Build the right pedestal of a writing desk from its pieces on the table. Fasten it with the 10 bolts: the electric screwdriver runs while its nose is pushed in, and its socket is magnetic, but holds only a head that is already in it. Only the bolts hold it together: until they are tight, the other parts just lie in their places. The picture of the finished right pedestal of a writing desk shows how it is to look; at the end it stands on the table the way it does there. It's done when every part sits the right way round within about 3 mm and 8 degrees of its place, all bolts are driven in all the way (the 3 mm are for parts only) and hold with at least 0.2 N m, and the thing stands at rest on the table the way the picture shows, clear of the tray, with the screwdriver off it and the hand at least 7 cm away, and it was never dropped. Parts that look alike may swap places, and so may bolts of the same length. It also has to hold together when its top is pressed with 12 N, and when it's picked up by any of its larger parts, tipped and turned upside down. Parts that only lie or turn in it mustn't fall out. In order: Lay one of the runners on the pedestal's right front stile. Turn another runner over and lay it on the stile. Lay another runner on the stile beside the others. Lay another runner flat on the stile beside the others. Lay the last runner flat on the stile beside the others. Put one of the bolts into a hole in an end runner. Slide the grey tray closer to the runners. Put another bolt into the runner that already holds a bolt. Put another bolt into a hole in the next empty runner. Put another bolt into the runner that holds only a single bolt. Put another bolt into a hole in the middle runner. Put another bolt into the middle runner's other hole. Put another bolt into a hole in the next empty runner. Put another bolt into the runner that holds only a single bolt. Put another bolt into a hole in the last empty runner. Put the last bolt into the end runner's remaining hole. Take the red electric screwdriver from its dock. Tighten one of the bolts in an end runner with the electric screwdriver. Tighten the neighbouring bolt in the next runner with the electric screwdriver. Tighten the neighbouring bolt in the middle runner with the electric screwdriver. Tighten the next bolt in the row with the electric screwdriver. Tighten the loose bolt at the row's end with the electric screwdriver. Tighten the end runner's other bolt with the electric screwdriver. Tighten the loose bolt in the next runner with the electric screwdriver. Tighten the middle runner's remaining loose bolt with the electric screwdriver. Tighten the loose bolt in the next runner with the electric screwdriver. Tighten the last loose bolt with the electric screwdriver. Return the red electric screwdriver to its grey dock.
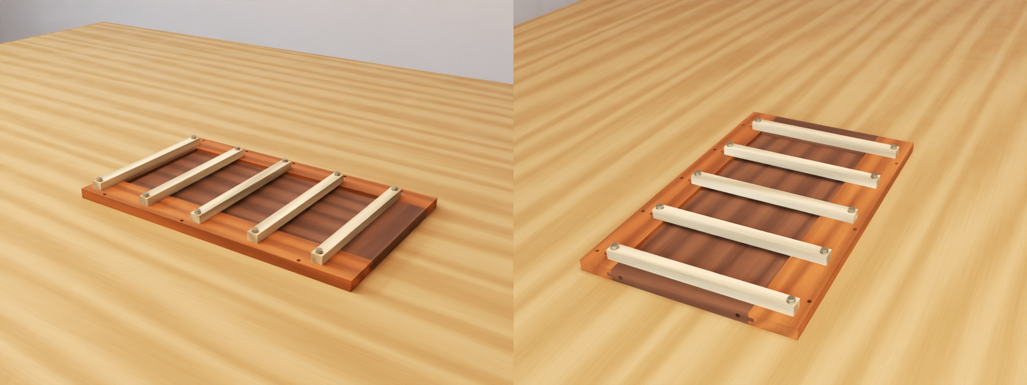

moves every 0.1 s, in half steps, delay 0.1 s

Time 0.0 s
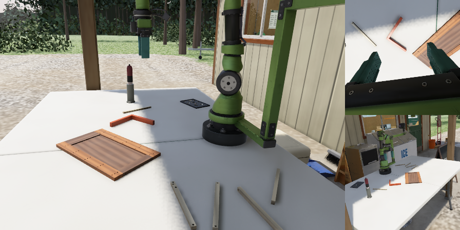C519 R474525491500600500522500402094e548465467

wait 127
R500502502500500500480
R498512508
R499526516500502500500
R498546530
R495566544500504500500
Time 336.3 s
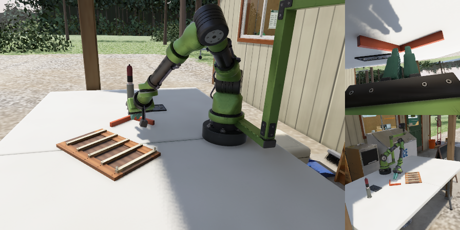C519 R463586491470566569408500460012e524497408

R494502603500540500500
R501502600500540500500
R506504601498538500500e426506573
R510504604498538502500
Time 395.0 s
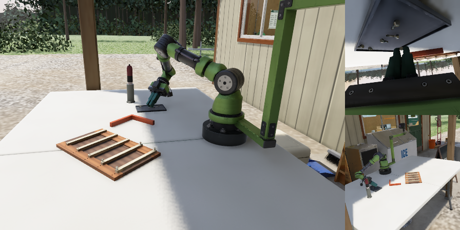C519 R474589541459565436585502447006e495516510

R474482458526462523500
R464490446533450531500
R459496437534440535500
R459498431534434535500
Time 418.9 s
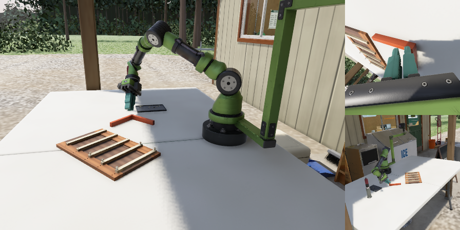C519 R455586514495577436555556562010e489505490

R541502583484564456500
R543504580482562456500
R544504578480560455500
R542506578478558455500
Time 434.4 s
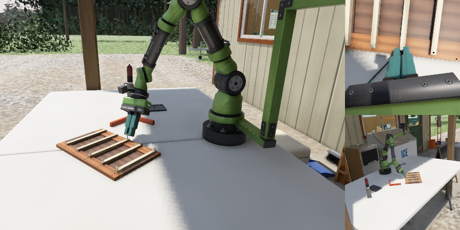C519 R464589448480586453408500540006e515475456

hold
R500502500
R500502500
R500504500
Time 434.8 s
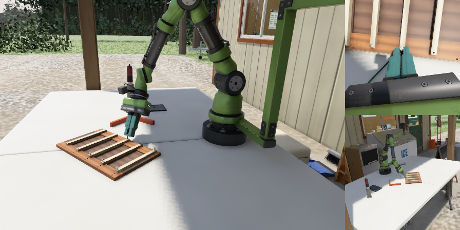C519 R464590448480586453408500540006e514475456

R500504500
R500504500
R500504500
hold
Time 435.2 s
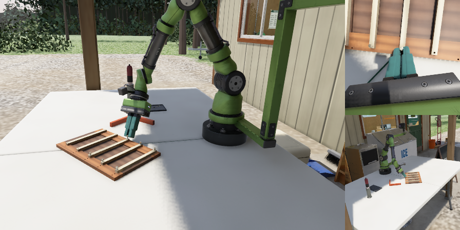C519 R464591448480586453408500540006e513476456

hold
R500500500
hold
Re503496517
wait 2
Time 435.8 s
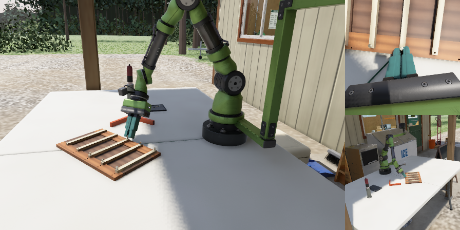C519 R464591448480586453408500540006e513476457

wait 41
R500500500500500500515
R500500500500500500507
hold
hold
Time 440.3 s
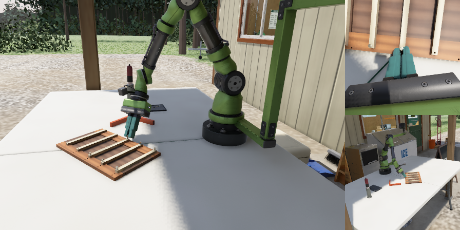C519 R464591448480586453408500540006e513476458

hold
hold
hold
R500496500
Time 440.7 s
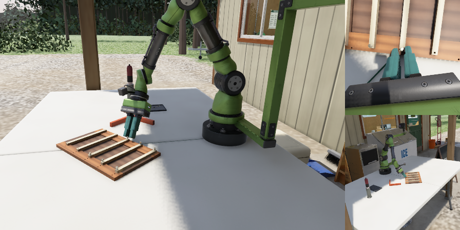C519 R464591448480586453408500540013e513476458

R500492500
R500482500502498500500
R499474504502496502503
R495472517502486511500
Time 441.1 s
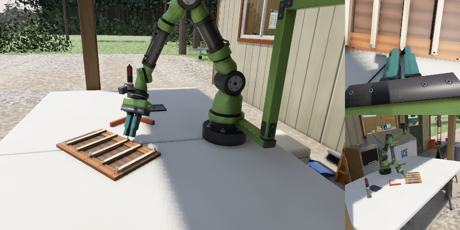C519 R464589448480586453408500539013e515474458

R491478535504474519500
R487486555510460531500
R482494570513448539503
R478502579516440544496
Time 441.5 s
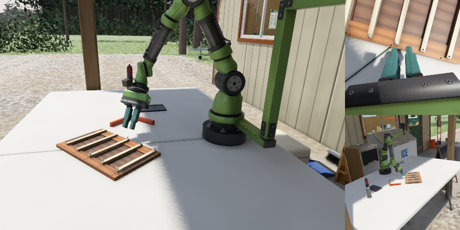C519 R463584455476585453404485522016e518473462

R478506581517438546500
R481506584519438549500
R483504588521440549506
R486504593523440549500
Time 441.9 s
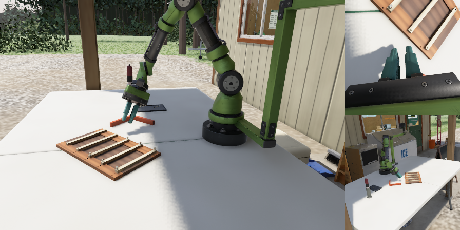C519 R458585472470581450415454476016e513476473

R489504596525440550500
R491506596524442552500
R493506597527444550500
R497502599529444551500
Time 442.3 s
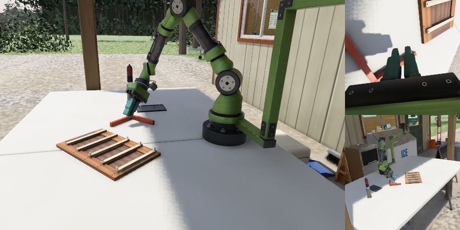C519 R455586493462577449455436437012e510481486

R501498600529446551500
R505498601529448549500e506532562
R509500600530450547500e494538550
R511504600531452547500e489544545
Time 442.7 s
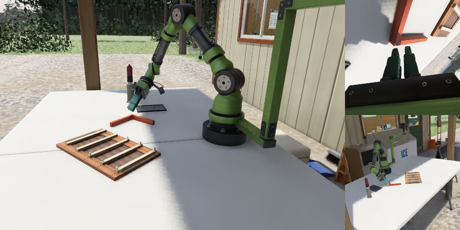C519 R455586514455572448508445417012e511487501

R515506601531454547500e489548547
R513506598531456547500e490554549
R512506592530458545500e493556547
R510508575526466536500e496550540
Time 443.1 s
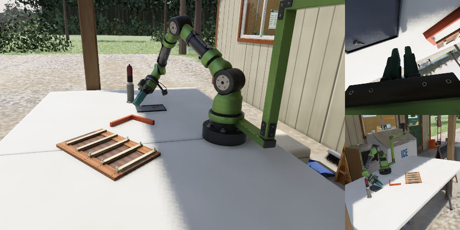C519 R458587536449568447551474418012e509498511

R508512555521476527500e498542530
R506512534513486517500
R503510515507494507500e495518507
hold
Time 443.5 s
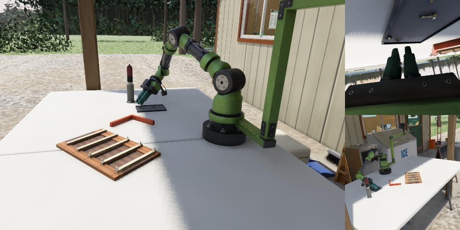C519 R460589548446565446570498428012e509507519

R498502500
hold
hold
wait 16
R500502502500500502500
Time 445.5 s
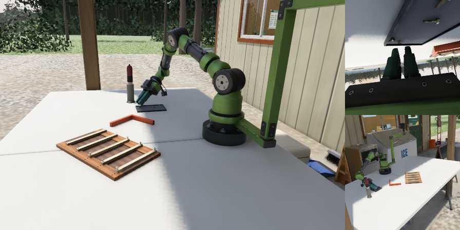C519 R460590549446565446570499428012e508508518

R502502502
R502502502
R502502502
R500504502
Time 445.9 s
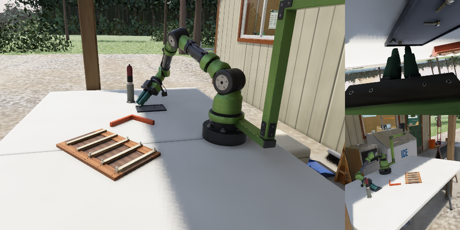C519 R460590549445564446570500428012e508508519

R500506500
R500508500
R500508500
R500508500
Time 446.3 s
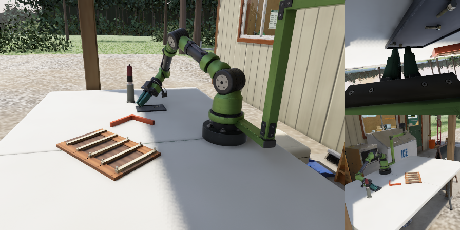C519 R460591549445564446570500429012e508509519

R500508500
R500508500
R498508500498500500488
hold
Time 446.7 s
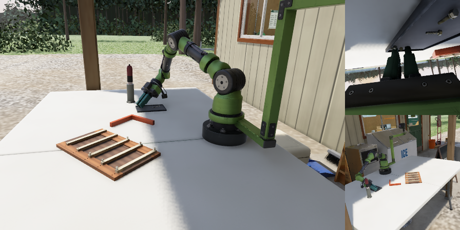C519 R460593549445564446570500428012e508510520

R500500500500500500500
R502500500
hold
hold
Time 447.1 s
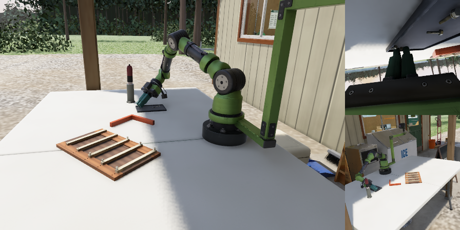C519 R460593550445564446570500428006e508510520

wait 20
R500498500
R500492500e493498493
R498484498
R498476491502498498500
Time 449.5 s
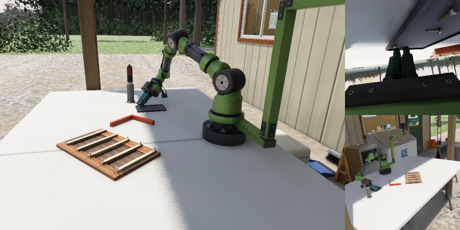C519 R460592549445564446570500428006e508510520

R490472478507496495500
R480476457512494490500
R470484437517492485500
R461492419520488482500
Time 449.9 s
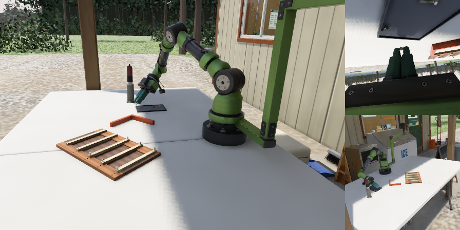C519 R457587543450570449572501431006e506503513

R453498409522486480500
R451502409525484478500
R453504407527484479500
R457504406526486481500
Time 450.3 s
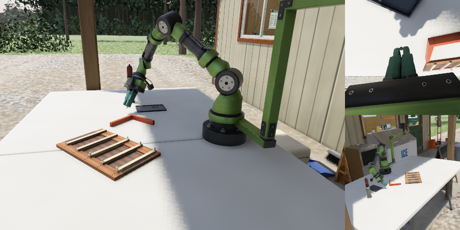C519 R447586524467584458579501439006e499495495

R462502405526486481500
R466500406526486483500
R468498406528486483500
R470498404528486483500e493502403
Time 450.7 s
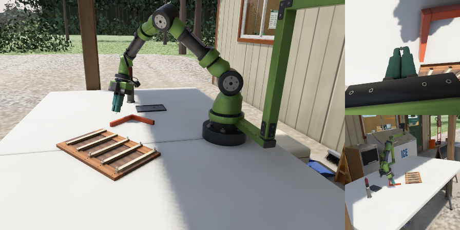C519 R440587504482595473585501448006e496490474

R470498402527486485500
R475498401525486485500
R479498402527486487500
R481498400529486487500
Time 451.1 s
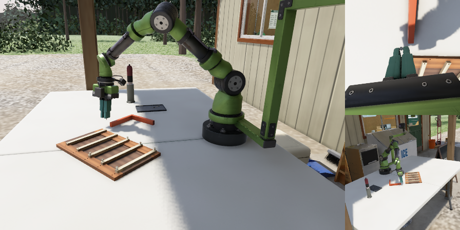C519 R434586483496600493590501457006e495491455

R481498400529486487500e505532411
R480498406527486489500
R482500407527486489500
R486498405529488489500
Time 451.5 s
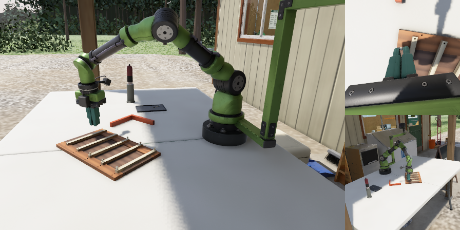C519 R430585462504599514594501467006e496497436

R489498402528488491500
R494496399528486493500e510554437
R496498397528486493500
R495500399528488493500
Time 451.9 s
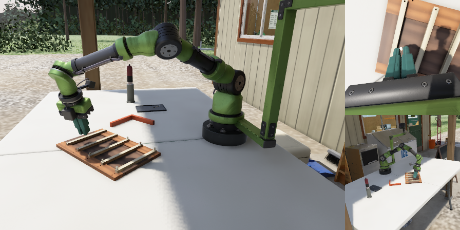C519 R428585441507593535597501477006e498508423

R497506414524490494500
R499512431517492495500
R499514455511494496500
R498514477
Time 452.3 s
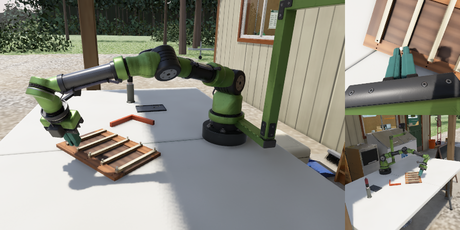C519 R427586423508586551599500484006e497522416

R497508493
R498502498500500500500
hold
hold
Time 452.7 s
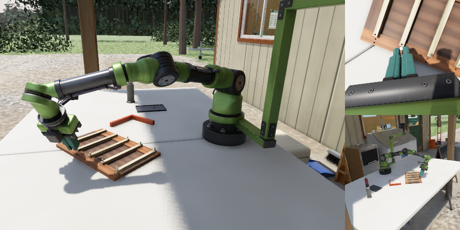C519 R427587422508585552599500484006e495526416

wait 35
R501502506
R502504513
R502504513500500498500
R502504511
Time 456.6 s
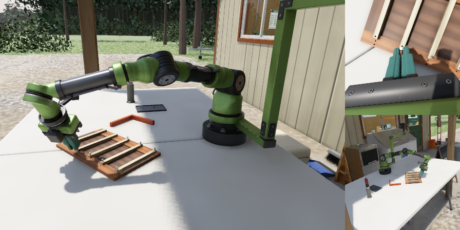C519 R427588423508585552599500484006e496525416

R500504508
R500504502
R500502500502500500500
hold
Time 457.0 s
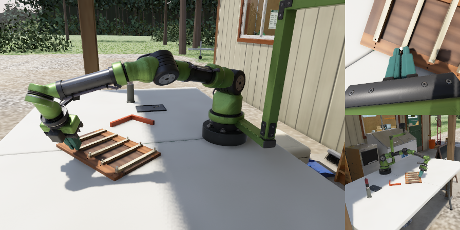C519 R427589425509585552599499484006e495525416

hold
hold
Re496490509
hold
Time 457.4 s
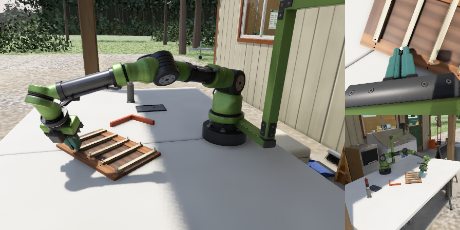C519 R427589425509585553599500484006e495525416

hold
hold
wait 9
R500500500498500500500
R500502500
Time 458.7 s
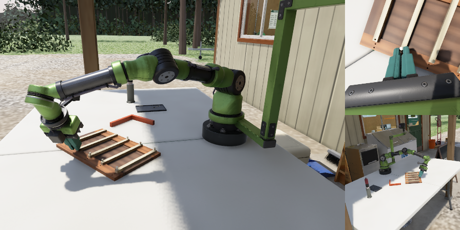C519 R427589425509585553599500484006e495524417

R500502500496502501500
R500502500496502501500
R500502500496500501500
hold
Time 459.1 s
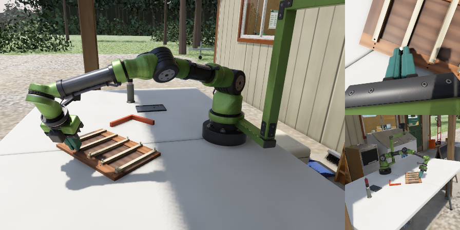C519 R427589425509586550599500484006e495523417

R500502498
R500504500
R500504500
R500504500
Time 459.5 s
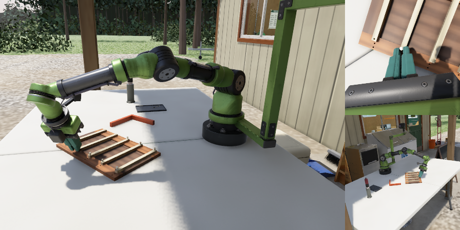C519 R427590425508586550599500484006e495522417

R500504500
hold
R500504500
R500504500
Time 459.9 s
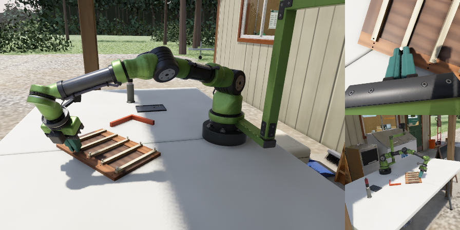C519 R427590425508586550599500484006e495523417

R500504500
hold
hold
hold
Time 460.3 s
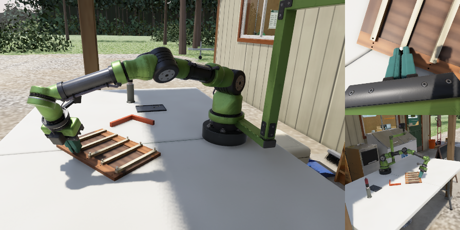C519 R427591425508586550599500484006e495523417

hold
Re487482524
hold
hold
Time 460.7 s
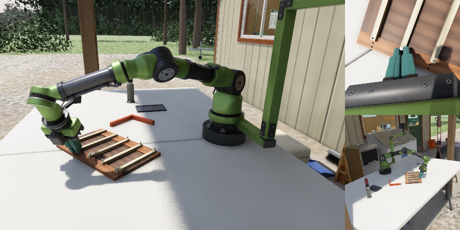C519 R427591425508586550599500484006e494522419

hold
hold
hold
hold
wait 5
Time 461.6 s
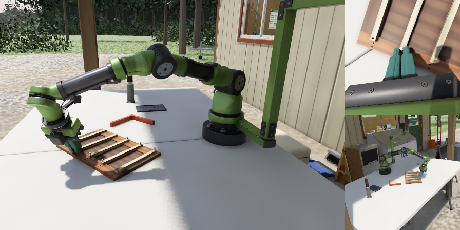C519 R427591425508586550599500484006e493521420

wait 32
R500500500500500500514
R500500500500500500507
hold
hold
hold
hold
R500498500
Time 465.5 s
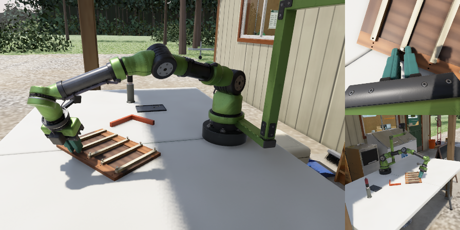C519 R427591425508586550599500484013e493521420

R500494500
R502486502
R501476504498502500500
R501470515496506501503
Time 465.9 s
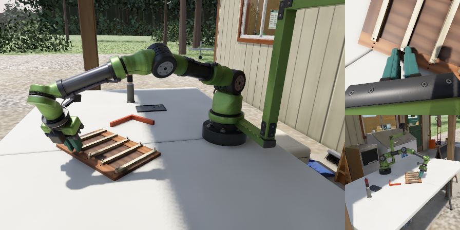C519 R427590425508586550599500484013e494520420

R504472533493514507500
R507482556486522509500
R509490577481532513497
R512496592477540514500
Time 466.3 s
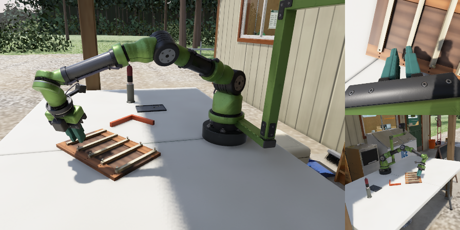C519 R428584432509590543597502475016e495511424

R515500599475544511500
R518502604475544511500
R520502604477546512500e503458558
R523502602478548516500
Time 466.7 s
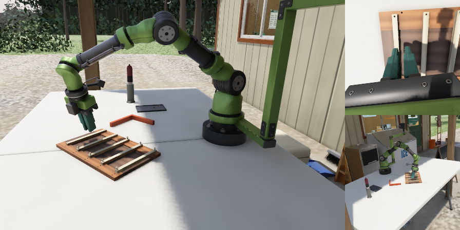C519 R431584453511597523584504446012e496498436

R526502603482548521500
R531502602483548523500
R535502601485550526500
R539502600484550527500
